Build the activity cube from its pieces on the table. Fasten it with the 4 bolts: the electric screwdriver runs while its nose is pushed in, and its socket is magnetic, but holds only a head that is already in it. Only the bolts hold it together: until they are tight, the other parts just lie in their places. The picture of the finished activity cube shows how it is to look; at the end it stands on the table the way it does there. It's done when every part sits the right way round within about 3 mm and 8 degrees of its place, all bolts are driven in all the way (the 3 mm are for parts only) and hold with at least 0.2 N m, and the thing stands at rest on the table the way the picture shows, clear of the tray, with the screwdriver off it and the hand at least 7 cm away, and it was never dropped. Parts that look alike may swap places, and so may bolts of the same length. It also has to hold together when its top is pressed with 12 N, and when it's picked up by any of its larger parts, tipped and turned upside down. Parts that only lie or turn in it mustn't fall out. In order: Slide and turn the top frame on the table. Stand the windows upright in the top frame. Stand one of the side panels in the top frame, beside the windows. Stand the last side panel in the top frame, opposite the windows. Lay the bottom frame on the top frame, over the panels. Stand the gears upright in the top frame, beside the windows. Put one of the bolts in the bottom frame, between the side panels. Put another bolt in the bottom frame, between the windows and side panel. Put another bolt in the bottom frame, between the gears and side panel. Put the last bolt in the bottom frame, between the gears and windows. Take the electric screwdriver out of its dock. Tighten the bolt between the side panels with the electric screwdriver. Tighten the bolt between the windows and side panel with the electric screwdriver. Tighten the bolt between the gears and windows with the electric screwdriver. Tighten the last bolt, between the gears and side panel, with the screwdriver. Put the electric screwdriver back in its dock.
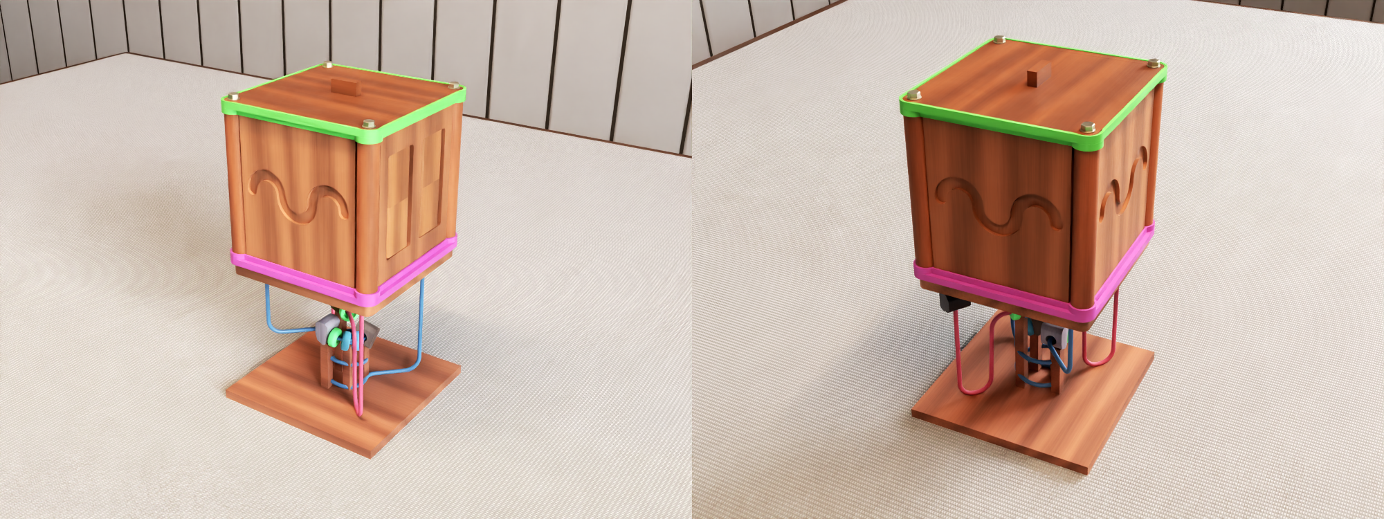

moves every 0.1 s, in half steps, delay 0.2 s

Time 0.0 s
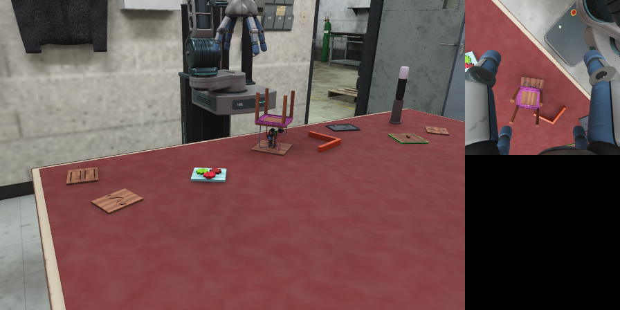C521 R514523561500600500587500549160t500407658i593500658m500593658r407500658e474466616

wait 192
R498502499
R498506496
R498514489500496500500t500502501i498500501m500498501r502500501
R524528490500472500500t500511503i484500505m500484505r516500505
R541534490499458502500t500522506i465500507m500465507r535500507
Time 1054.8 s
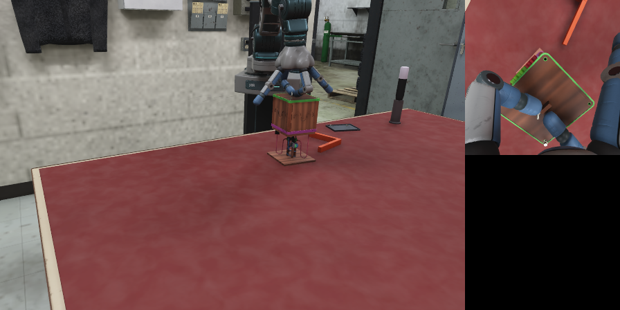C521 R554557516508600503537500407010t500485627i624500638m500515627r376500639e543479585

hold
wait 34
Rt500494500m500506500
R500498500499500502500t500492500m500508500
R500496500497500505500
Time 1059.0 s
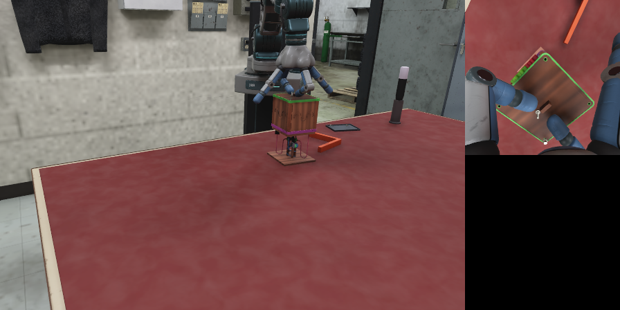C521 R554556516506600501537499407025t500478627i624500638m500522627r376500639e545477586

R497498498
R493500495
R492502494
R492500494
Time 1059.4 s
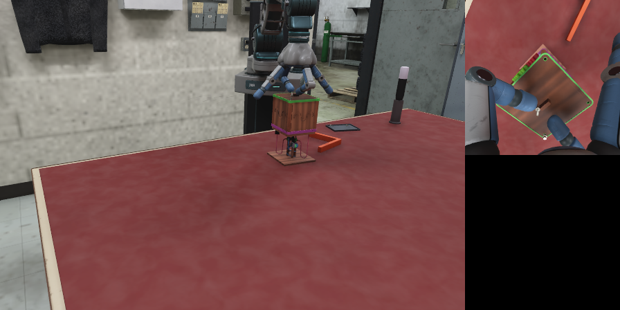C521 R554555516501600499537499407026t500478627i624500638m500523627r376500639e547476587

R492500494
R495500494
hold
hold
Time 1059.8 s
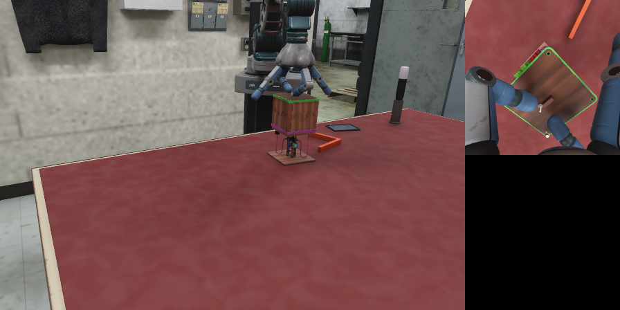C521 R552555515500600499537499407026t500478627i624500638m500523627r376500639e547477586

hold
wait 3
R503500492
R511500474
R513500468
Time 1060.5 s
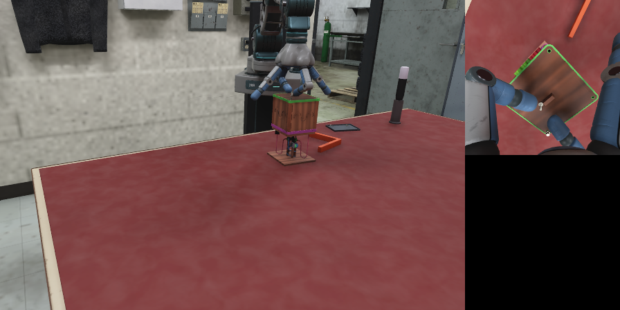C521 R552555514500600499537499407026t500478627i624500638m500523627r376500639e546478586

R509502480
R502494494
R500480500
R500468500
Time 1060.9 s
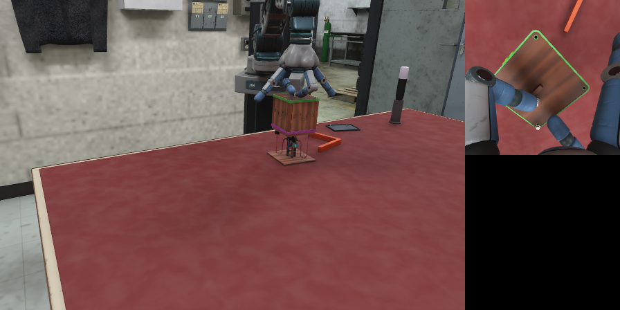C521 R554555510500600500537500407026t500477627i624500638m500523627r376500639e548484582

R500464500
R498470499
R500486500
hold
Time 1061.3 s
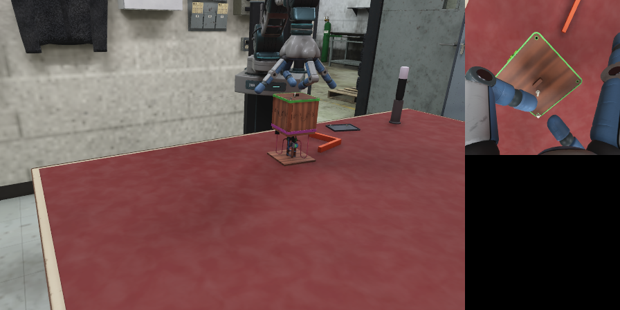C521 R554549510500600499537499407026t500477627i624500638m500523627r376500639e548483582

R500500500
hold
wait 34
R499498502500504500500
R499498502500510500500
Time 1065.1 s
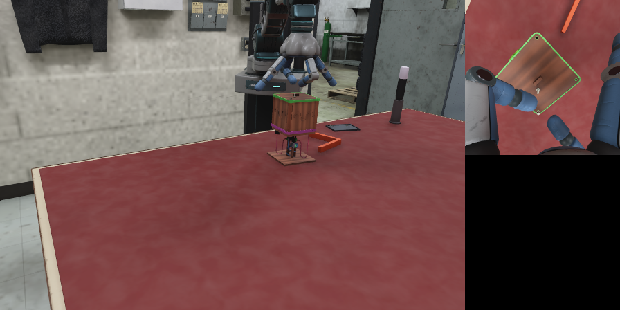C521 R554548509500600499537499407026t500477627i624500638m500523627r376500639e548484582

R499500502500522500500t500498500m500502500
R499502502502536501500
R499502504502548501500
R499502504500554500500
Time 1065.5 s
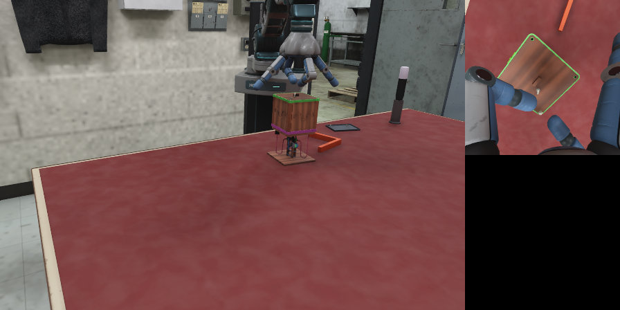C521 R554548510500600499526499403028t500476627i624500638m500523627r376500639e548483582

R501502506500558500500
R499502504500558500500
R501504506500558500500
R501506506500558500500
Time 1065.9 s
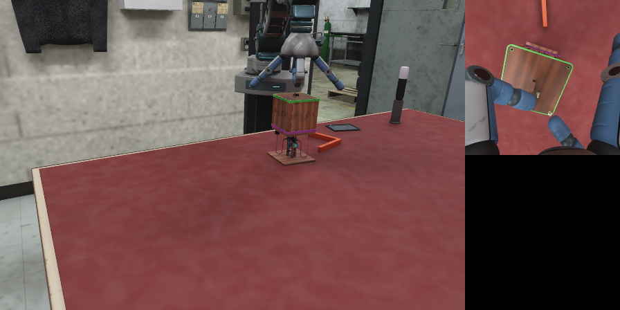C521 R553548511500600500490500400030t500476627i624500638m500524627r376500639e549482583

R500506507500558500500
R498506506500558500500
R499506504500558500500
R500506503500556500500
